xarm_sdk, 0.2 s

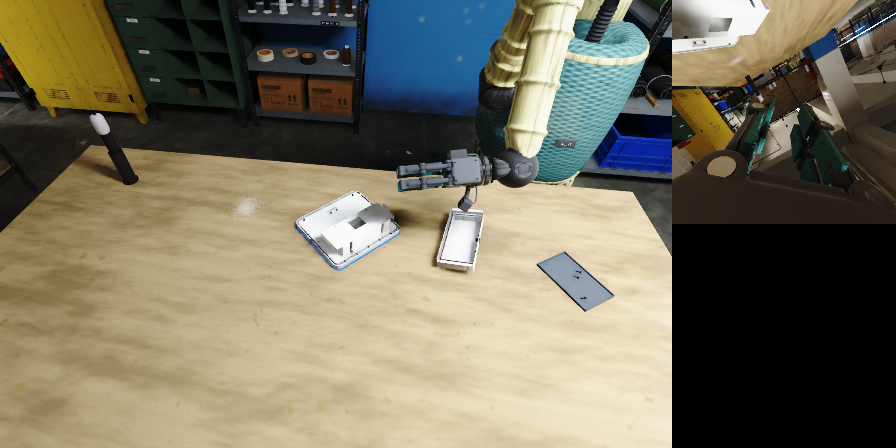R 665 -513 233, 16 -98 -13, 69 2 72, 31. Base. Camera 1299 -559 750, -67 -12 -73, -17 99 -1
arm.set_servo_cartesian([665.3, -513.4, 233.0, 100.3, 43.0, 16.5])
arm.set_gripper_position(233)
base.move(0.0, 0.0, 0.0)

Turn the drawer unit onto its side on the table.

arm.set_servo_cartesian([664.3, -475.1, 230.6, 99.3, 35.1, 11.9])
